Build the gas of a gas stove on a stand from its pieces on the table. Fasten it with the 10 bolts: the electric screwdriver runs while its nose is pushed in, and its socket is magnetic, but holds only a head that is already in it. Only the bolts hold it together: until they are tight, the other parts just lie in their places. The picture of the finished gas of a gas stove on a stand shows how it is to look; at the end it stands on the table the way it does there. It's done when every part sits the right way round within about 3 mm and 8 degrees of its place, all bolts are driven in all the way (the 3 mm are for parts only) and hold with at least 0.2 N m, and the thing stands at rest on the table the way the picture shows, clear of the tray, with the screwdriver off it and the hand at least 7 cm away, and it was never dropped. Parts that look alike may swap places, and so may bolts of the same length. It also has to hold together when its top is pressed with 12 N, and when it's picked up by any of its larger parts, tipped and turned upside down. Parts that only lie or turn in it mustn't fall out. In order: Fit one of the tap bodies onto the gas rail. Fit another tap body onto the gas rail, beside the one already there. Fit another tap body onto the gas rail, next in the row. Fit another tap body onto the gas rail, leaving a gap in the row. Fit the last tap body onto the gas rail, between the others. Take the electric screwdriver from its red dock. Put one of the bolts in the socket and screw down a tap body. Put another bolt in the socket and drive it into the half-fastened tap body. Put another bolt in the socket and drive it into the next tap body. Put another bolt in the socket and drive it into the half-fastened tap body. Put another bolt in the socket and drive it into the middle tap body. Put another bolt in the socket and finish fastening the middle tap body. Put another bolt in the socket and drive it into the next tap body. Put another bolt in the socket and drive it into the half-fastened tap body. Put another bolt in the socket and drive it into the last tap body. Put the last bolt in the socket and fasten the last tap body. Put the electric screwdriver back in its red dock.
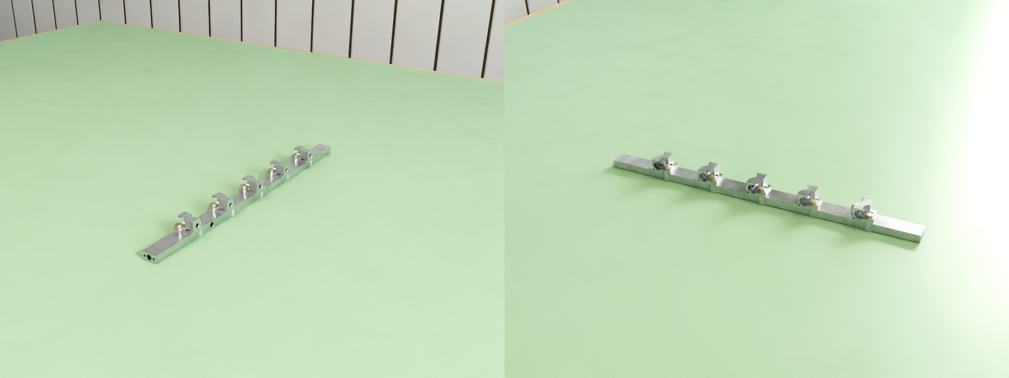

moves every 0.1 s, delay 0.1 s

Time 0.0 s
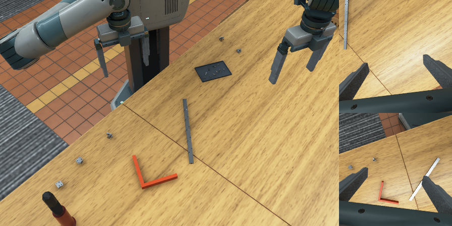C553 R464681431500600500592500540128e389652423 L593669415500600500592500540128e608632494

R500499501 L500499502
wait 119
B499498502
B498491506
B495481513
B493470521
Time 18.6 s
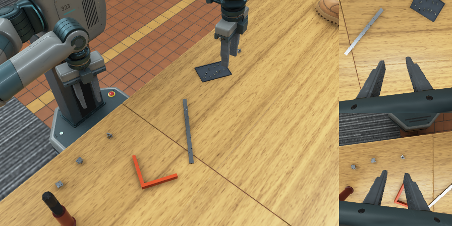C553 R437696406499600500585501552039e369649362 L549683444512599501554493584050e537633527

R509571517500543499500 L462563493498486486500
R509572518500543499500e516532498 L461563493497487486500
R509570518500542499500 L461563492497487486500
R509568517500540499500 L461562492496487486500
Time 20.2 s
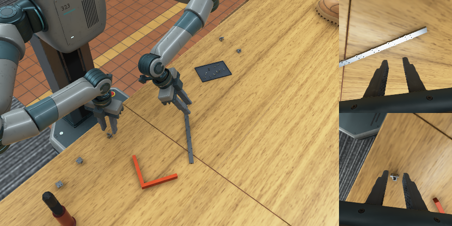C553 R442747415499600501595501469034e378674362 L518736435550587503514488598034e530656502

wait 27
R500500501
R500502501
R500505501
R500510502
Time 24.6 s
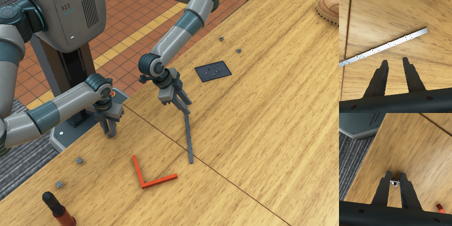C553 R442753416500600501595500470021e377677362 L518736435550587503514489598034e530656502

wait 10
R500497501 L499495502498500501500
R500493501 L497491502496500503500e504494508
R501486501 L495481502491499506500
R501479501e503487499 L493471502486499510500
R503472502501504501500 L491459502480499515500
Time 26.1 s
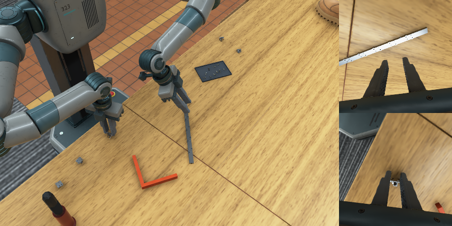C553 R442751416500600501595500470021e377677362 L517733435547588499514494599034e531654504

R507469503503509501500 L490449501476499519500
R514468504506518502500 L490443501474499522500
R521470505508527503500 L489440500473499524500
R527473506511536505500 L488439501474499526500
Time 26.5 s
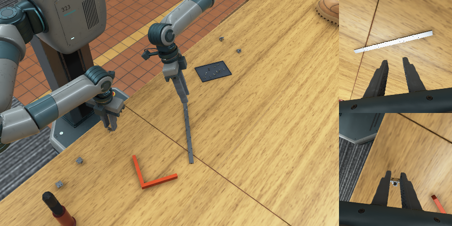C553 R445742416499600504591503460021e378672362 L515719435530593477511521597034e538651520

R533476507513542506500 L486438501475499526500
R536477508514546508500e519495503 L487444500477499525500e514508555
R538477508515547509500 L487453497480499522500
R539477507515547512500 L490468494485499518500
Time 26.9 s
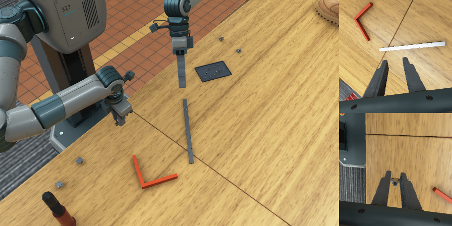C553 R455735418497598519565516426021e383670362 L511701435506588453501547588034e544652540

R540477506515547514500 L494483492489500513500
R540477506514546516500 L497495491
R541477506514546518500 L498502492
R540477507514545519500 L498503495
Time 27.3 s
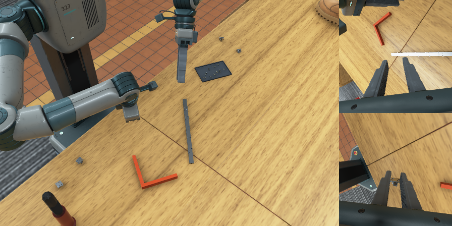C553 R467728420495593536519536409021e390669364 L509696432495582443494556582034e546655547

R540477508514544521500e530494509
R539477508514543523500
R539476507513542525500
R539476506513541528500
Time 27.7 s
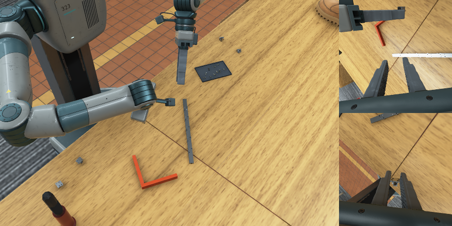C553 R479721422495586551468547418021e399667367 L509696431494582443494557582034e546656546

R540475505513540529500
R541475504513539531500
R541475504513537532500
R540475504513536534500
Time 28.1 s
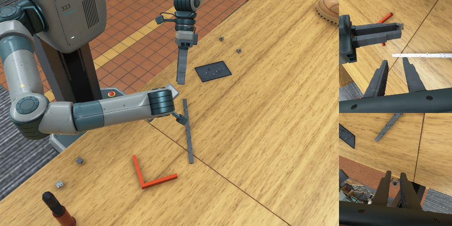C553 R491714424494576565425539447021e409665371 L509696431495582443494557582034e546656546

R538475504513534535500
R534476503512531533500
R529478503511526530500
R523483502509520524500
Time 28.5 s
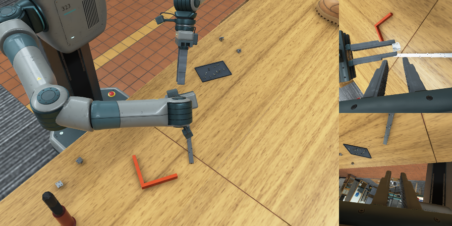C553 R503707425493564577402511482021e421663377 L509696431495582443494557582034e546656546

R517487503506515518500
R510492502504509511500
hold
hold
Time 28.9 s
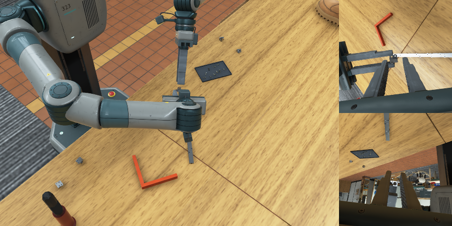C553 R509703425494558582400493498021e428663382 L509696431494582443494557582034e546656546

hold
hold
R499499501
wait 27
L499499500500500500503
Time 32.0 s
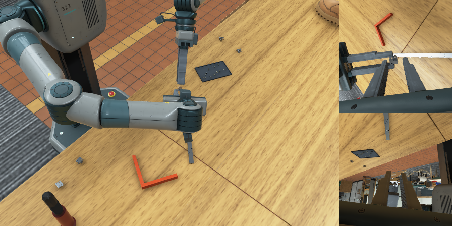C553 R509703425494557582400492498021e428663382 L509696431494582443494557582034e546656547

L499500499
L499502496500500501496
L499505493501501501500
L499508490
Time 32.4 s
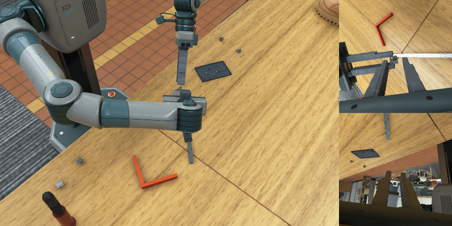C553 R509703425494557582400492498021e428663382 L509697431494582443494557582034e546656546

L499509489
L498508491
L498506494
hold
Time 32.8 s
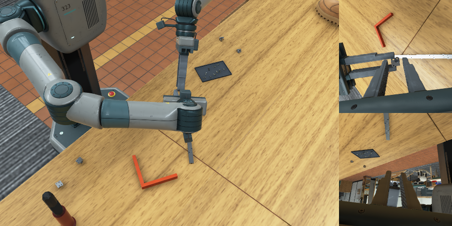C553 R509703425494557582400492498021e428663382 L509700428493582444494556583034e546658543

L499501499
hold
L499499500500500500467
hold
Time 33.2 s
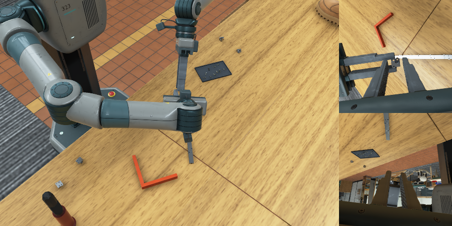C553 R509703425494557582400492498021e428663382 L509700427493582444494556583034e546658542

hold
hold
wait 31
R499499501500500500514
R499499501500500500513
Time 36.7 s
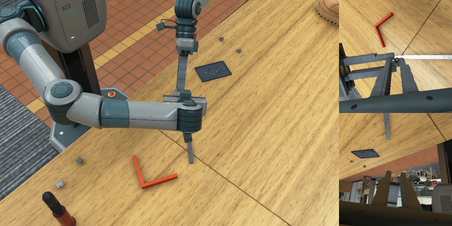C553 R509703425494557582400492498021e428663382 L509700427493582444494556583019e546658542

hold
hold
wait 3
R499498498
R498496495 L500499501
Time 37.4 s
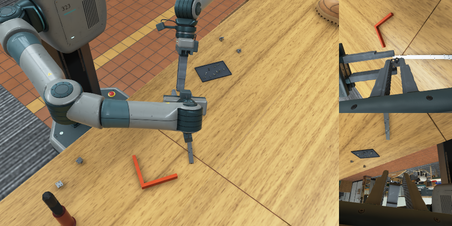C553 R509703425494557582400492498034e428663382 L509700427493582444494556583019e546658542

R497493488499500500500 L500497503
R494493483497500500500 L500496505501499500500
R487498476493500500500 L501496508502496502500
R477507471489500499500 L501500511505491505500
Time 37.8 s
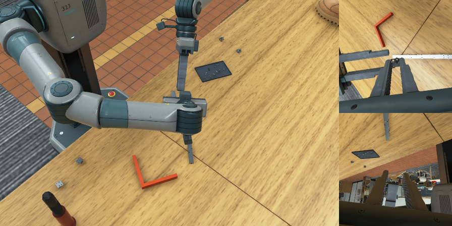C553 R508702422494558581400492499034e428662382 L509700428493582444493556583019e546658543

R464519468483500499500 L503509514508484509500
R453529465479500498500 L504519516512476512500
R445536466475500498500 L506530517515469514500
R440541466473500498500e439483472 L507538518518464515500
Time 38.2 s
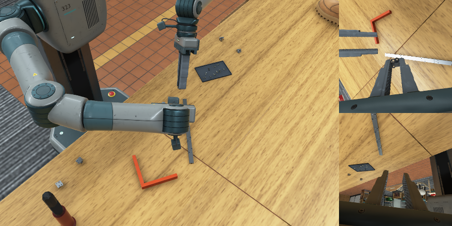C553 R498707412495571570400493500034e419659376 L510703432494586450474547584019e546657543

R441543468472500498500 L507542519519460515500e498507486
R442545468472500499500 L507544520519458514500
R443544467473500499500 L507545520519456513500
R442543466473500498500 L507546521519456511500
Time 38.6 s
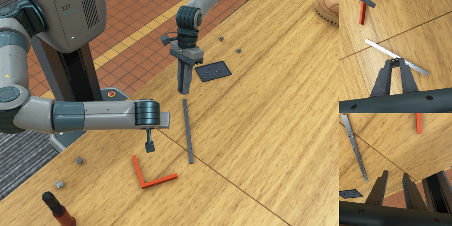C553 R481721401497588547400495502034e400653368 L513716437497594466435524572019e545659540

R442541464473500498500 L507545520518455509500
R443538464473500498500 L507544520518455506500
R448534466475500499500 L507541520517456504500e495511481
R455529469478500499500 L505540519516458503500
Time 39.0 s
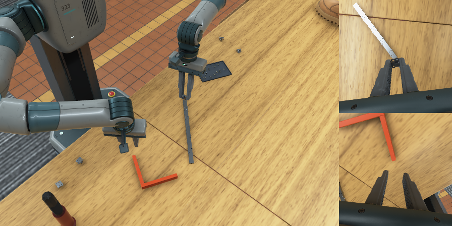C553 R464734390499598520400499504034e384650363 L515730443499599483407505537019e545663535

R466522476483500499500 L504539516514464501500
R476515483488500499500 L502537513511471500500
R486509491 L501534509508481500500
R493504496496500500500 L501529507504488500500
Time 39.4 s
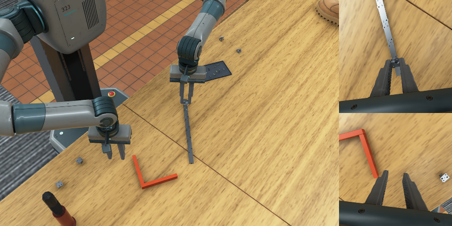C553 R453741382501600502400501504034e373651362 L516742447500600498400500500019e543667530

L501521503502494500500
L501515502
hold
L500504501
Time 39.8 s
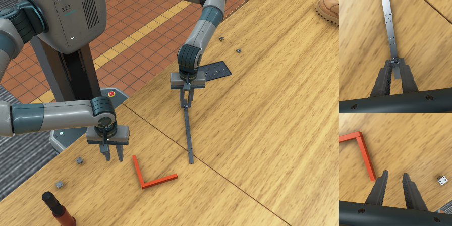C553 R452742382501600500400501504034e372652362 L517749448500600501400500493019e543671528

hold
hold
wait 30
L500502501
L500506501
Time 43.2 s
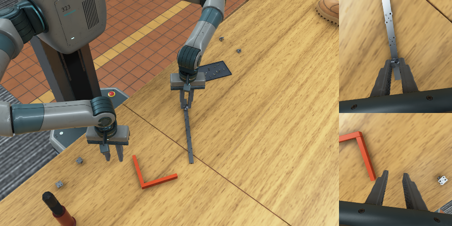C553 R452742382501600500400501504034e372652362 L517750448500600501400500493019e543672528

L500508501
L500508501
L500506501
hold
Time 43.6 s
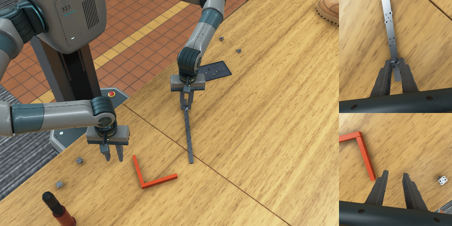C553 R452742382501600500400501504034e372652362 L517752448500600501400500493019e542673528

hold
hold
hold
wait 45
L500501501499500500515
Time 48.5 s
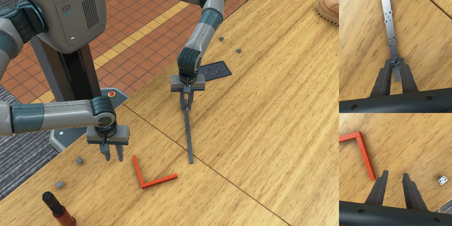C553 R452742382501600500400501504034e372652362 L517752448500600501400500493019e542674528

R499499501500497500500e503497500 L500501501500500500512
R497500501500494500500
R494500501500486500500
R489500502500478500500 L499499501
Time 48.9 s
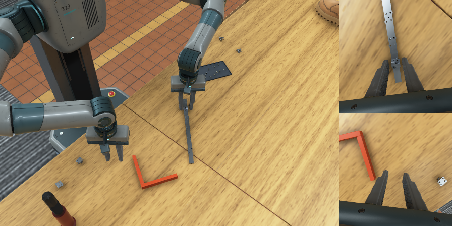C553 R452742381501600500400501500034e372651362 L517753448500600501400500493031e542674528

R485500502500468500500 L499497501
R481500503500459500500 L500495501
R478501503500452500500 L500488501499500500500
R476501504500448500500e480502500 L500480501
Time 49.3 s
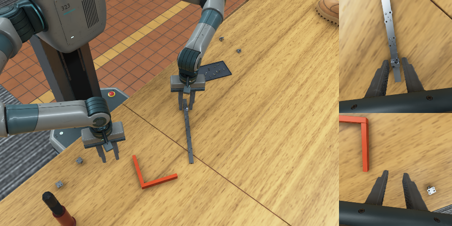C553 R448742382501600500405501467034e369652362 L517752448500600501400500493031e542673528

R475501504500447500500 L499469499497500501500
R475501505499446500500 L498458496494499502504
R475500504499446500500 L497447492490499505500
R474500505500446500500e478502501 L498438487484498508500
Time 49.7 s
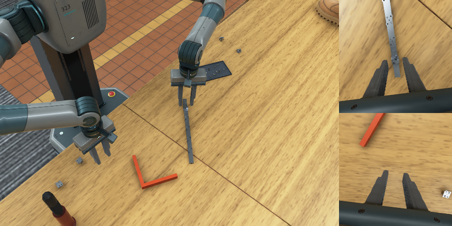C553 R440743383501600500437501422034e362652361 L516743447499600497400499493035e543670530

R474500504500446500500 L498431484479498511500
R475500505500446500500 L497426480475498512500e508486537
R475500505500446500500 L496423480473498513500
R475499504500446501500e479502502 L496421481472497514503
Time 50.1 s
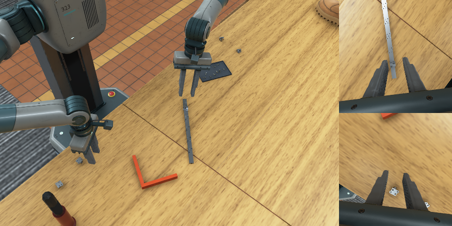C553 R432743383501600500489501401034e354653362 L516723442489596476401487492035e545664539

R474499504500446501500 L496420482472497515500
R474499504500446501500 L497418482472497515496
R475501504500447500500 L497418482472498515500
R476503503500450500500e479504504 L496417481471498515500
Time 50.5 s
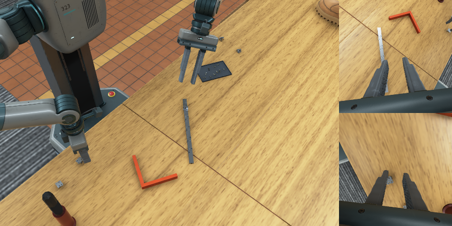C553 R425743384500600501544501410034e346654363 L515698436477583449405471495034e547662550

R480505503500457500500 L496423480473498515500
R484507503500465500500 L496433479476499513500
R488507503500475500500 L496450479481499511500
R492507502500484500500 L496469480486499508500
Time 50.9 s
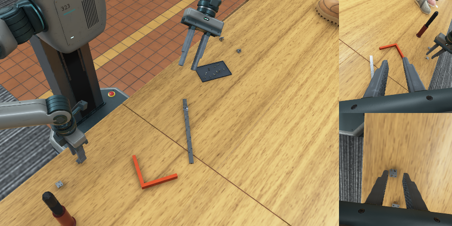C553 R419745385500600501579500439034e340656364 L514676430468562429410457504034e547664557

R496505501 L495485483
L496495488
L496499493
L498501497
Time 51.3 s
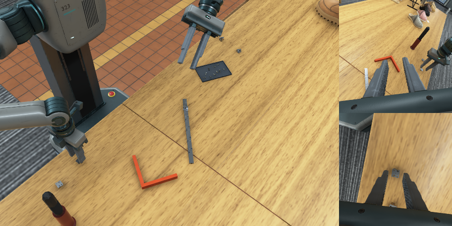C553 R418747385500600501585500447034e338657364 L513670425465554423412453507034e547666555

L499501499499500500500
hold
hold
hold
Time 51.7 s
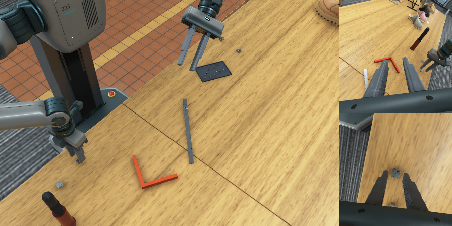C553 R418747385500600501585500447034e338657364 L513671424465553423412453508034e547667554

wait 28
R500500501
R500503501
R500508501500500500503
R500514500
R500516500
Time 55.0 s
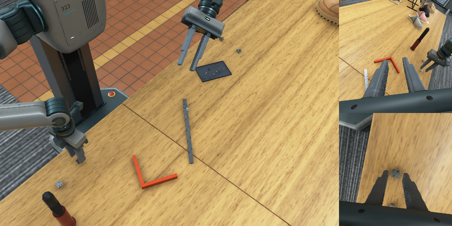C553 R418748385500600501585500447034e338657364 L513671424465553423412453508034e547667554

R500515501500500500496
R500512501
hold
hold
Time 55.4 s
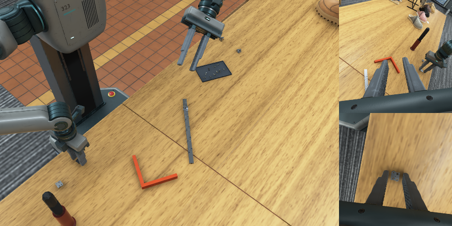C553 R418753385500600501585501447033e340659363 L513671424465553423412453508034e547667554

hold
hold
R500499501499500500467
hold
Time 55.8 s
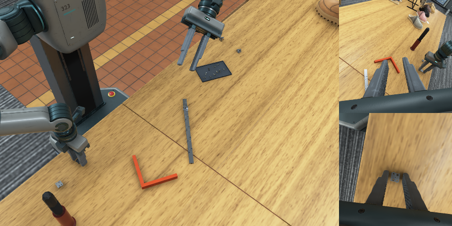C553 R418754385500600501585501447033e340660363 L513671424465553423412453508034e547667554

hold
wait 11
R500498501
R500495501 L499498501
R499490501
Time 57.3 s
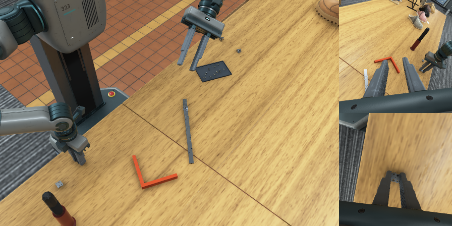C553 R418754385500600500585500447019e340660363 L513671424465553423412453508034e547667554

R499484502
R501477503502500499500e497489501 L499499501
R506470505505501498500 L499500501
R515465509509502497500
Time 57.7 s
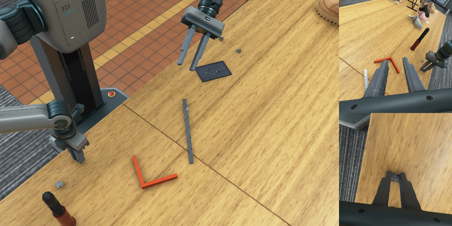C553 R418750385500600500585500447019e339658364 L512671424465553423412453508034e547667554

R524465513514503494500
R534465517520504492500
R542465519525506490500
R549465521528506489500
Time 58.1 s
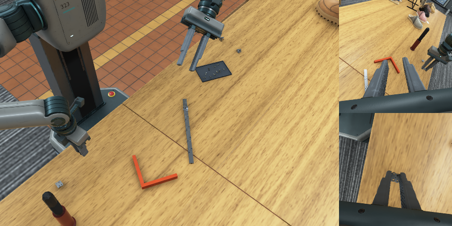C553 R424740388505599512584503445019e339655364 L512671424465553423412453508034e547666554

R553465523530507488500
R555464524531507488500e522506496
R554463524532507488500 Le500502498
R553461523532507488500
